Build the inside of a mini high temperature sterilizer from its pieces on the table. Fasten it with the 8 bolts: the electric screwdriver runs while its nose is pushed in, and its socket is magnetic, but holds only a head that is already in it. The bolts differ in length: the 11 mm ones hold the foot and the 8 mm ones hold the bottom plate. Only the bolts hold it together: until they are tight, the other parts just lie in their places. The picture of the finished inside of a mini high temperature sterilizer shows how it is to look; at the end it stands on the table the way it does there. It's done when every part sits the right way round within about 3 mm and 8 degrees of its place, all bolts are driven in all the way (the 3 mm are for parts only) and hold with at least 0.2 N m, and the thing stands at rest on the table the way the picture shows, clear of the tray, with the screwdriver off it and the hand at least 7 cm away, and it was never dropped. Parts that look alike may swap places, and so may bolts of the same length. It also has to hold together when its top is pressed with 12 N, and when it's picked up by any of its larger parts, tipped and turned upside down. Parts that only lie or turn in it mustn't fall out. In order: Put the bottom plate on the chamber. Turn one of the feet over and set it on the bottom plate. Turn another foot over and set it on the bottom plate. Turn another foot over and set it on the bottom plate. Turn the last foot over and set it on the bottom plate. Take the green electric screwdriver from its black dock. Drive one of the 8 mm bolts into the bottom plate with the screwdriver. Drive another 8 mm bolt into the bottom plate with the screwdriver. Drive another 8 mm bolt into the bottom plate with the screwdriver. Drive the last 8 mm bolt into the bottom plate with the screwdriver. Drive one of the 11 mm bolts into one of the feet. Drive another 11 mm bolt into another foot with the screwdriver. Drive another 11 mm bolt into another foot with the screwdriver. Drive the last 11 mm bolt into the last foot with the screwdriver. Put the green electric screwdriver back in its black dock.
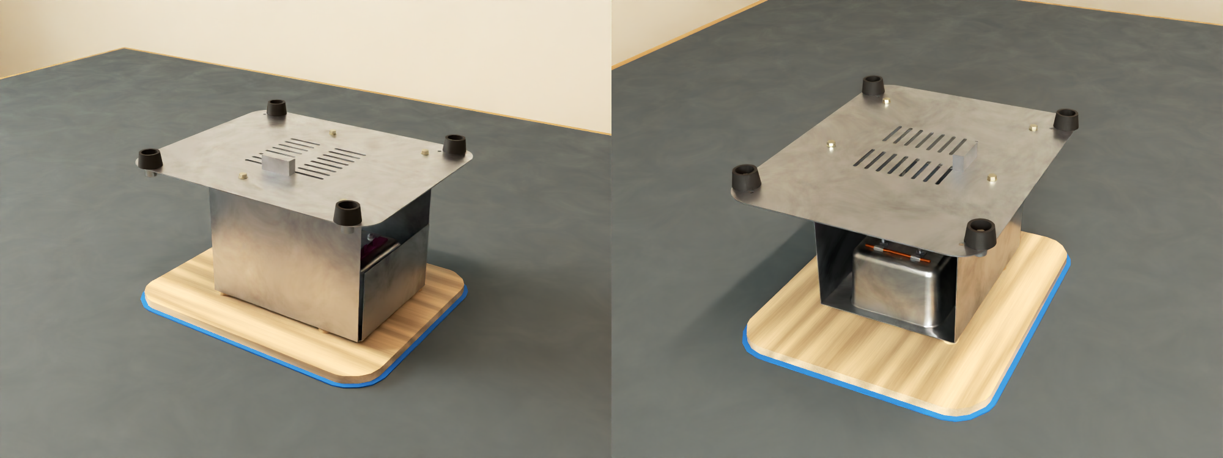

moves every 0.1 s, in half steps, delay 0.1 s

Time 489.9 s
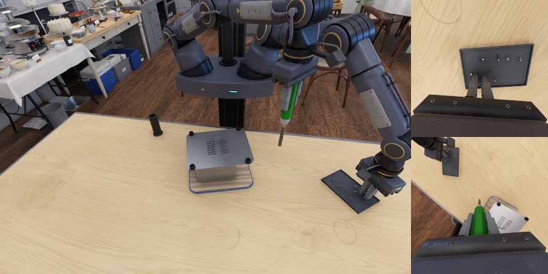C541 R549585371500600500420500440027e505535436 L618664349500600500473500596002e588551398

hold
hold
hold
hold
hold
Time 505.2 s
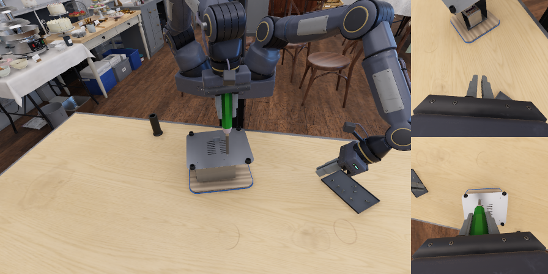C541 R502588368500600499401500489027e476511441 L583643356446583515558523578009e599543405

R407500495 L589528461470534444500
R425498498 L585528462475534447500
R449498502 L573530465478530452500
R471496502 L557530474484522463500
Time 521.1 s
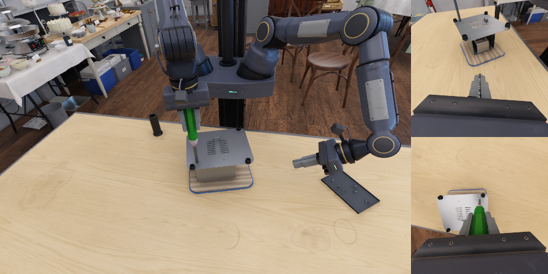C541 R482596367500600500401500489027e467511440 L557637367414545523531510595002e604551406

L438468532532490533500
L466482518518494520500
L486492508
hold
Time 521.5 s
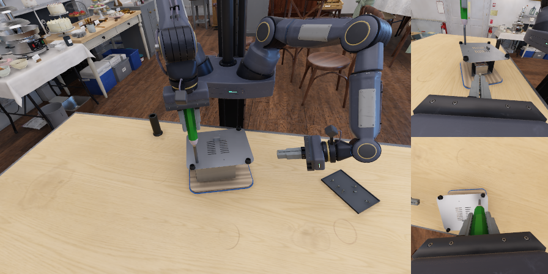C541 R482596367500600500401500489027e467511440 L548632372407526524525499597002e605555405

hold
L499498502
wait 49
R499504502
R499500502
R499494502
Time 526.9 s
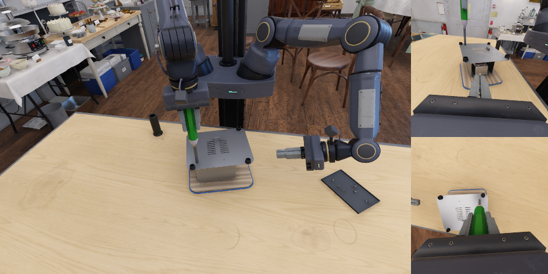C541 R482596367500600500401500489027e467511440 L548632372407526524525500597002e605554405

R499484502
R503472503
R509456504500498500500
R531458506500492500500
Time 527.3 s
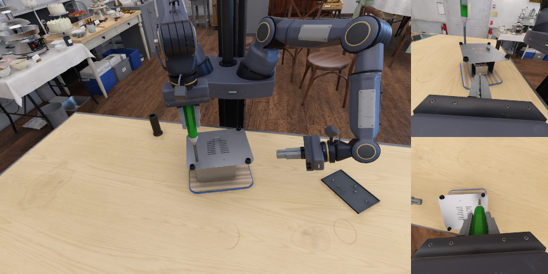C541 R483590367500600500401500488027e468510442 L548632372407526524525500597002e605554405

R558468507500486500500
R583482508500480500500
R595492507500478500500
R604494509500476500500
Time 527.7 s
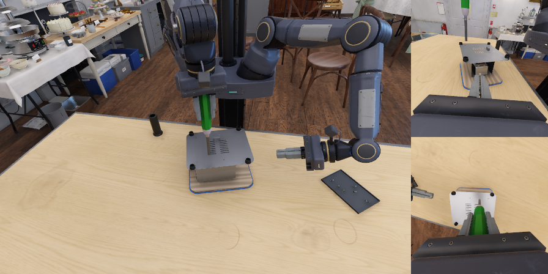C541 R498587368500600500403499476027e474511441 L548632372407526524525500597002e605554405

R607492510500476500500
R607492510499476498500
R605492510499476498500
R603494511499474498500
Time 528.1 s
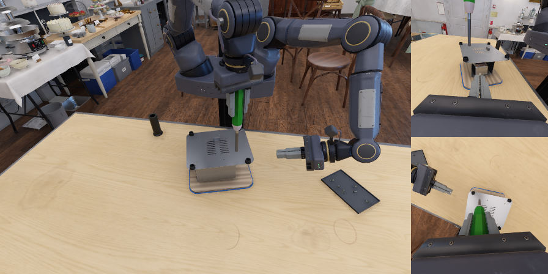C541 R521586370500600500408500460027e486516439 L548632372407526524525500597002e605554405

R600494510498476501500
R596494509498476501500
R595492507500478500500
R578494505499480498500
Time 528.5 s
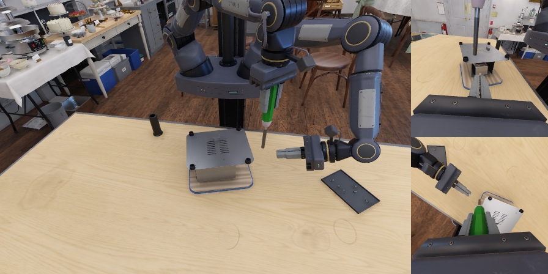C541 R541585371499600500417499445027e499527437 L548632372407526524525500597002e605554405

R554498506499486498500
R524496504
hold
R499496504
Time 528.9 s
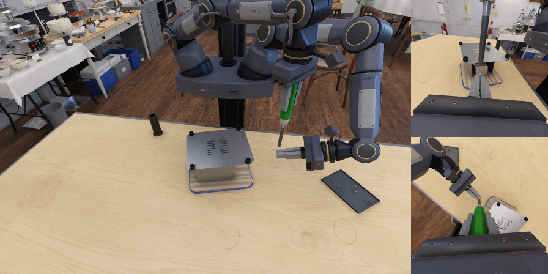C541 R549585371500600500420500440027e505536436 L548632372407526524525500597002e605554405

hold
hold
hold
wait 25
R495500505
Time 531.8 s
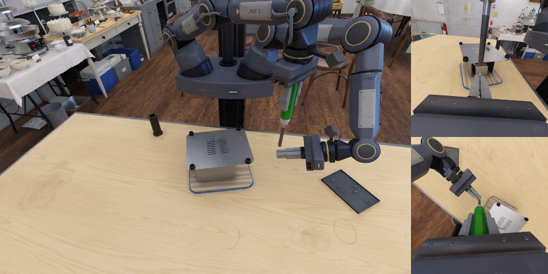C541 R549585371500600500420500440027e505535436 L548632372407526524525500597002e605554405

R494512508
R492522508
R494522508
R497518505
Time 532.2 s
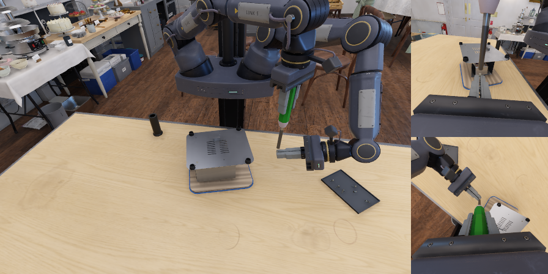C541 R548589372500600500420500440027e503532437 L548632372407526524525500597002e605554405

R499512502
R497508503
R496504501
hold
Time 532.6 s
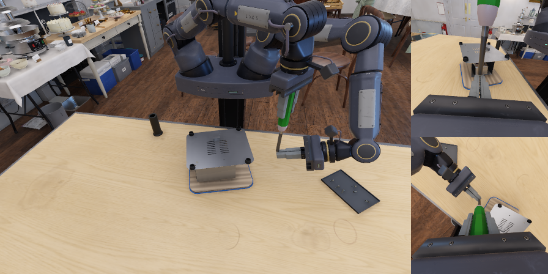C541 R548592371500600500420500440027e503532436 L548632372407526524525500597002e605554405

R501498502 L499496502
R501498504
R500498506
R498498507
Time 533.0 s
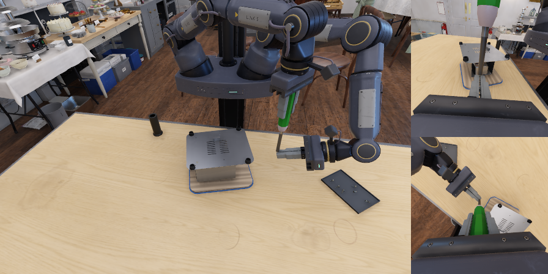C541 R549592371500600500420500440027e503533436 L548632372407527524525500597002e605554405

R495498505
R495498504500506500500
R494500502500532500500
R497500503500560500500
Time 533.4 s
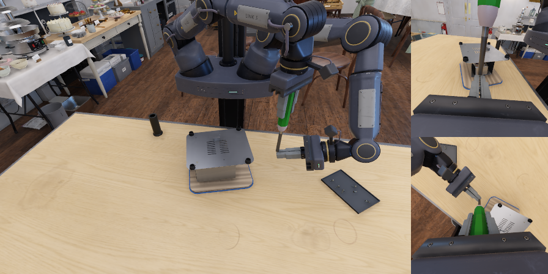C541 R548592371500600500415500447027e503532437 L548632372407527524525500597002e605554405

R499500502501572502500
R499500504501576502500
R497500505500576500500
R495500505500574500500
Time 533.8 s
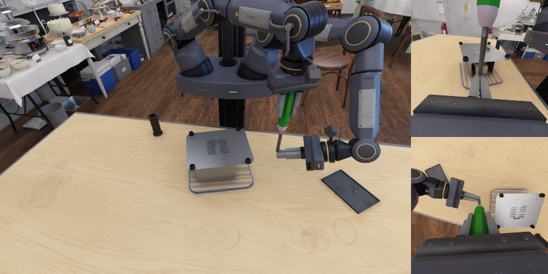C541 R548592371500600500400500497027e504532437 L548632372407527524525500597002e605554405

R495500505500576500500
R497500505500562500500
R497500503500510500500
R499500502500456500500
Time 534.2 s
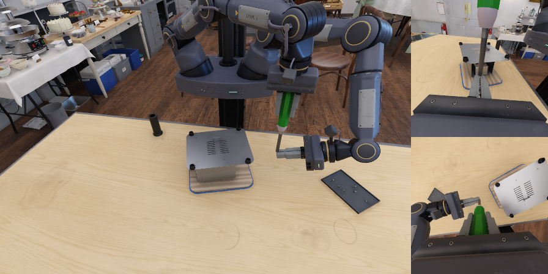C541 R548592371500600500406500533027e504532438 L548632372407526524525500597001e605554405

R499498502500428500500
R499498504500432500500
R497498505500456500500
R497498505500484500500
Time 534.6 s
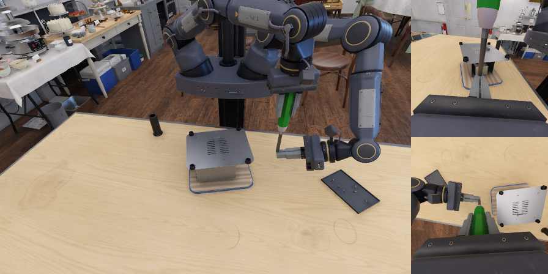C541 R548592371500600500400500490027e504532437 L548632372407526524525500597001e605554405

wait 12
L499498502500500500514
L499498502500500500506
hold
R497492503
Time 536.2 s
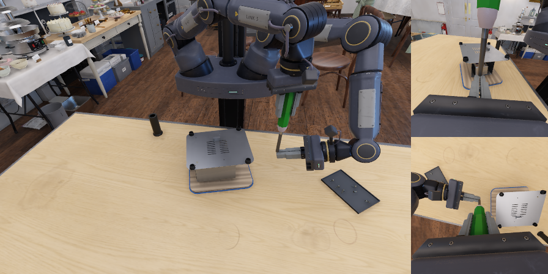C541 R548592371500600500401500489027e504532437 L548632372407526524525500597002e605554405

R499484502
R499474502
R499470504
R497470505
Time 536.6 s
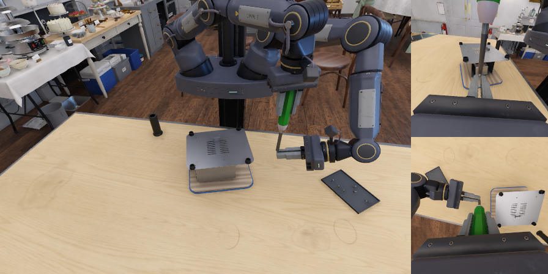C541 R548589371500600500401500489027e504533437 L548632372407526524525500597005e605554405

R497476505
R497486503
hold
hold
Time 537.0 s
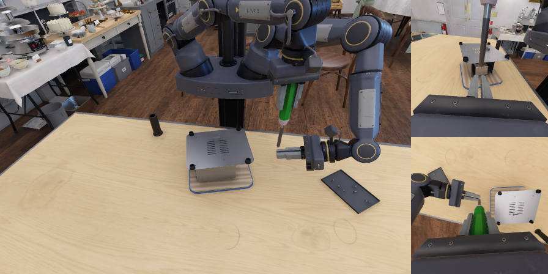C541 R548586371500600500401500489027e505534437 L548632372407526524525500597005e605554405

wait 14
L499498502500500500504
R492498508 L504496501
R481498516 L510492499498500501500
R462498527 L522492498491502498500
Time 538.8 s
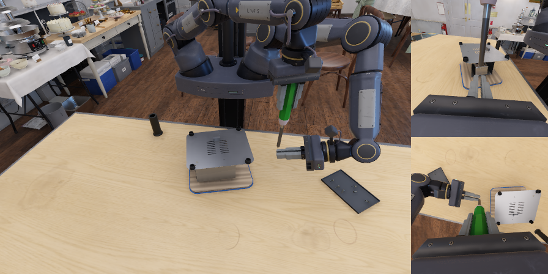C541 R547586372500600500401500489027e503530438 L549632371407526524525500597008e605554406

R444500538 L530492496483504498500
R427500549e450410543 L536496496470510496500
R417500554 L536502496455514496500
R412500556 L534508497445518495500
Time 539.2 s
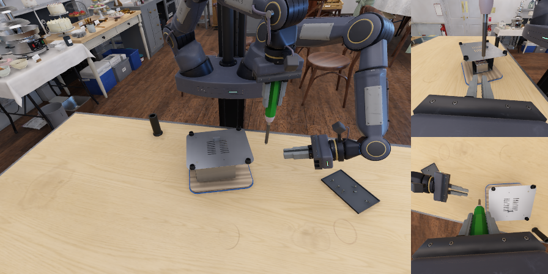C541 R536587379500600499401500489027e492511447 L555631370408532524530514594009e607552407

R408500557 L532514497438522492500
R410500556 L531514498437526490500
R414500557 L531514498437528490500
R422500555 L531516500438532492500
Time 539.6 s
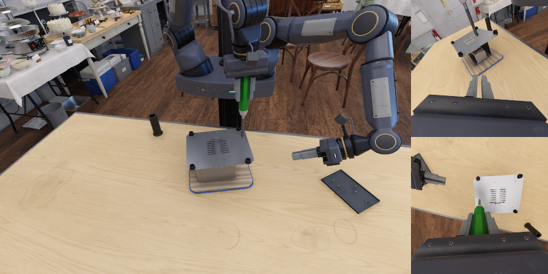C541 R517588390500600499401500489027e479499456 L562634369414547522546550573009e610548410

R430500548 L533516499439534490500
R444502538 L532516497441536489500
R459502526 L532514497441538489500
R477500515 L534514495443542489500
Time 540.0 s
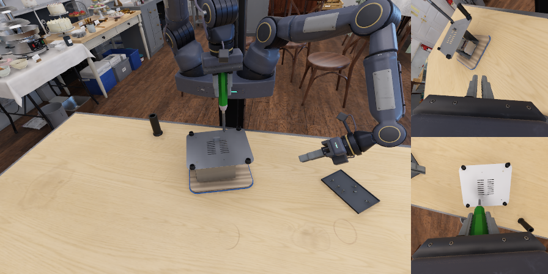C541 R504588399500600500401500489027e471494462 L569638368423561518563570533009e612545413

L534514495444542486500e514490515
L534514495446544486500
L535514499449546487500
L533516499453548486500
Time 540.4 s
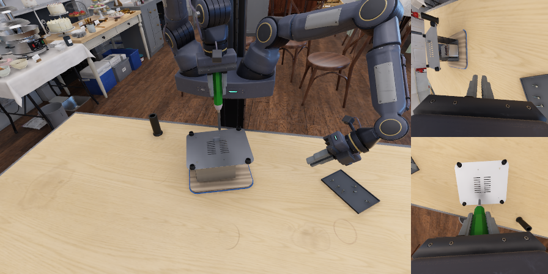C541 R503589400500600500401500489027e471494463 L576641367434574514572568484009e615543416

L533516499452550484500
L532514497456552483500
L534514497458554483500
L532514497460554484500
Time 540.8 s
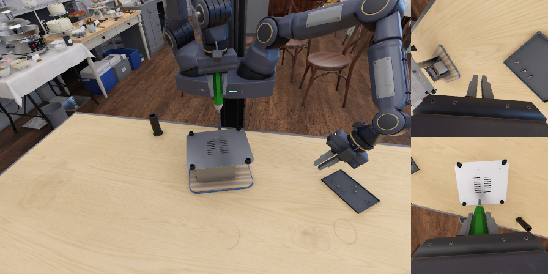C541 R503589400500600500401500489027e471494462 L583645366447584510564547439009e616541418

L532512497462556482500
L534512497464558481500
L532512497466560480500
L531514498470554481500
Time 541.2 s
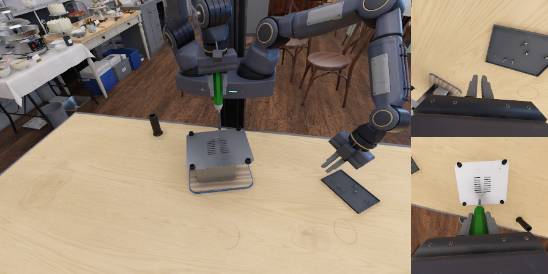C541 R503589400500600500401500489027e471494462 L590648365461592505536520409009e617539420

L527516499474550482500
L521522500482536486500
L513524503489524491500
L505522503494512493500
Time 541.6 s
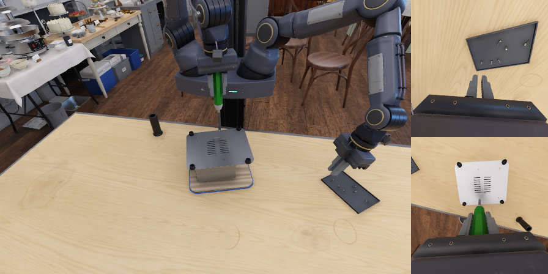C541 R503589400500600500401500489027e471494462 L596652365472596500507502400009e618540420

L501514502
hold
L501502504
hold
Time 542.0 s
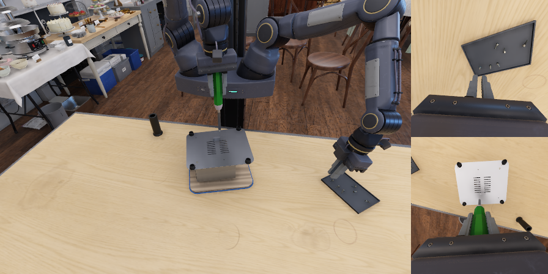C541 R503589400500600500401500489027e471494462 L596655365474596499503500400009e617541419

L499498502
hold
hold
hold
L499498502
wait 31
R499502502 L501504502
R497508503 L501512502500502500500
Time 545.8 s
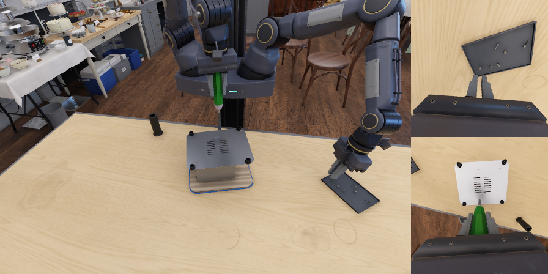C541 R503589400500600500401500489027e471494462 L596656365474596499504500400009e617542419

R497514503 L501522502
R495514505 L499524502
R497512505 L499522502
R497506503 L499518502
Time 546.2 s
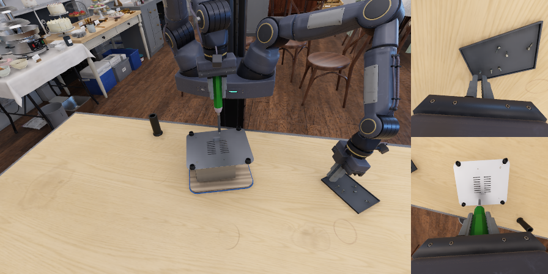C541 R502592400500600500401500489027e471494461 L596661365473596500503500400009e618546418

R499504502 L499512502
R499502502 L499508502
R499502502 L499504502
L501502502
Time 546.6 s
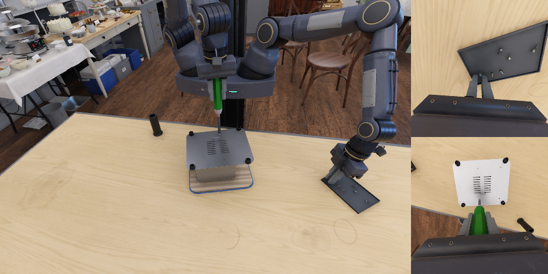C541 R502594400500600500401500489027e471495461 L596663365474596499503500400009e618547417

R499500502
R499500502
hold
hold
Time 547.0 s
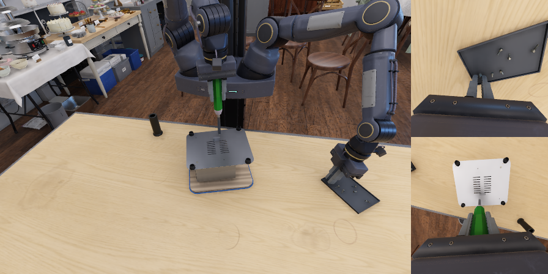C541 R502594400500600500401500489027e471495461 L596663365473596499503500400009e618548417

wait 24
R497500503
hold
R497502503
R497502503
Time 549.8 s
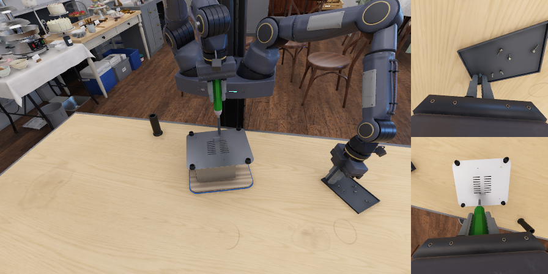C541 R502594400500600500401500489027e471495460 L596663365473596499503500400009e618548417

R497504503
R497506503
R497508505
R497508505
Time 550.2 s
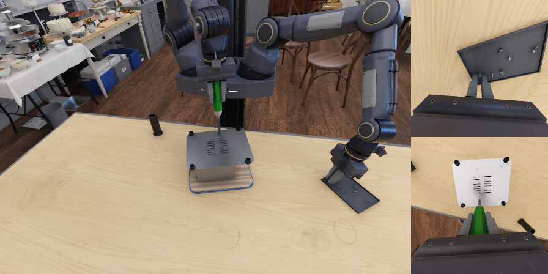C541 R502595400500600499401500489027e471495460 L596663365473596499503500400009e618548417

hold
R497506503501500502500
hold
R499506502
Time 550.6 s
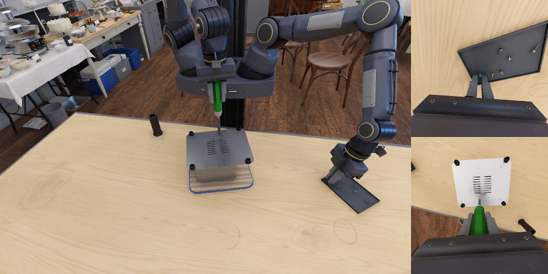C541 R502596400500600499401500489026e471495460 L596663365473596499503500400009e618548417

hold
R497506503
hold
R497508503
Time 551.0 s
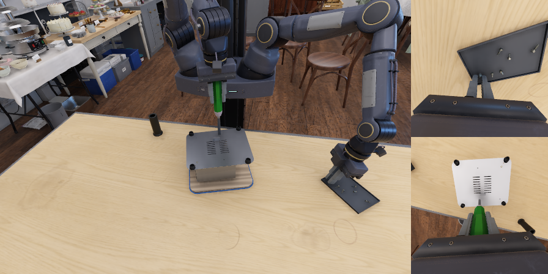C541 R502596400500600500401500489027e472495460 L596663365473596499503500400009e618548417

hold
hold
hold
hold
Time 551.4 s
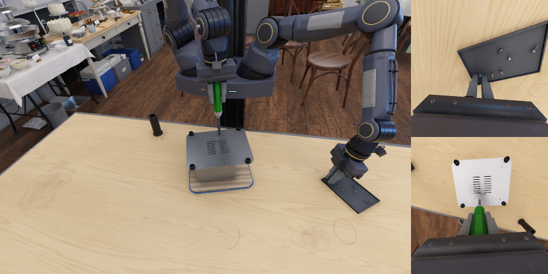C541 R502596400500600500401500489027e472495460 L596663365473596499503500400009e618548417

hold
hold
hold
hold
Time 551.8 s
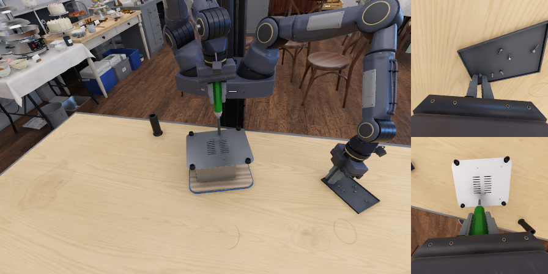C541 R502596400500600500401500489027e472495460 L596663365473596499503500400009e618548417

R497506503
R497508503
hold
hold
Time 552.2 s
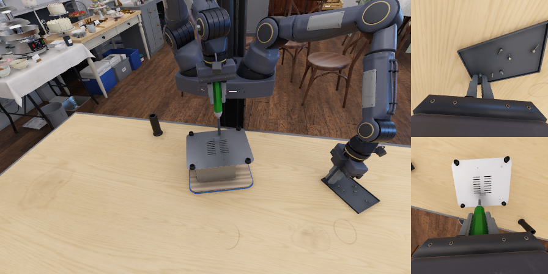C541 R502596400500600500401500489027e472495460 L596663365473596499503500400009e618548417

hold
hold
hold
hold
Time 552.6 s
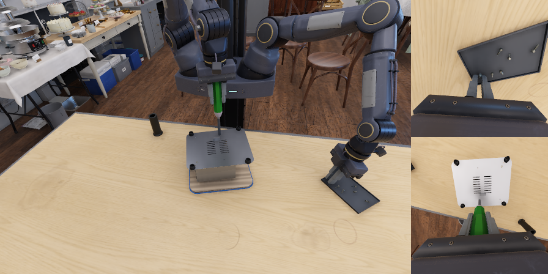C541 R502596400500600500401500489027e472495460 L596663365473596499503500400009e618548417

hold
hold
hold
R498506501
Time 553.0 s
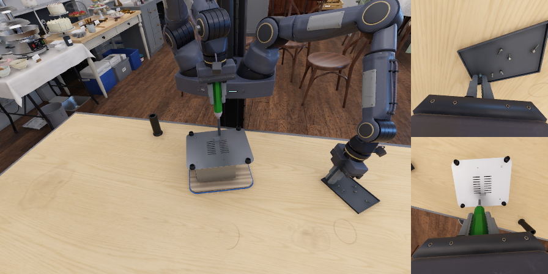C541 R502596400500600500401500489027e472495460 L596663365473596499503500400009e618548417

hold
hold
hold
L501500502500500500491
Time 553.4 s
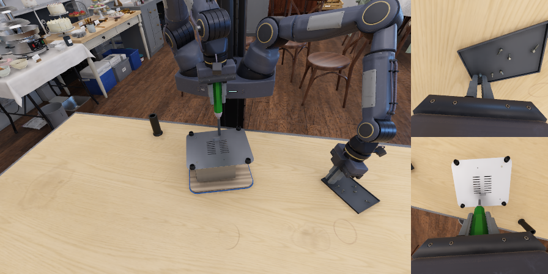C541 R502597400500600500401500489027e472496459 L596663365473596499503500400009e618548417

hold
hold
hold
L499500502
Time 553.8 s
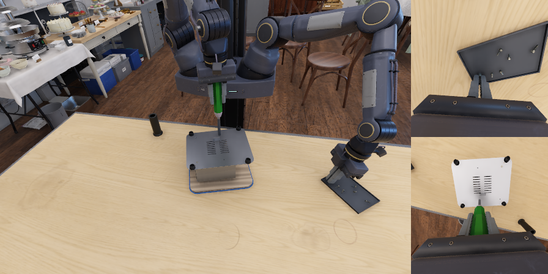C541 R502597400500600500401500489027e472496459 L597663365473596499503500400002e618548417

hold
hold
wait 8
L499494502
L499484502
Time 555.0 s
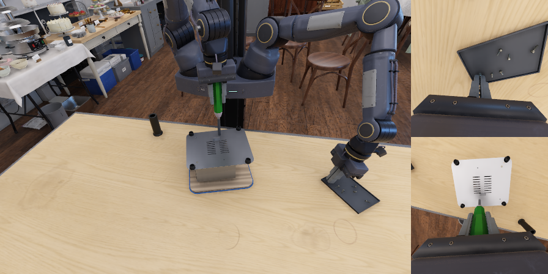C541 R502597400500600500401500489027e472496459 L596663365473596500503500400002e618548417

R497504503 L494470502502496501500
L488460503505488503500
L479460506510472508500
L469468509520456511500
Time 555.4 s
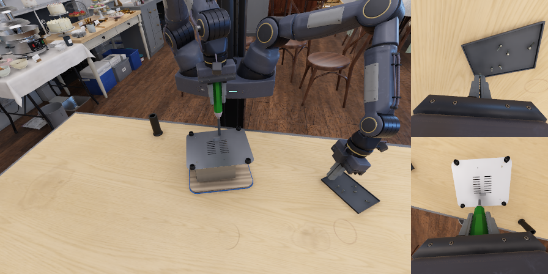C541 R502596400500600500401500489027e472496459 L594655366470595501517506402002e617543418

L463474508527444513500
L460478505529440515500
L460480505531438516500
L460480505533438516500
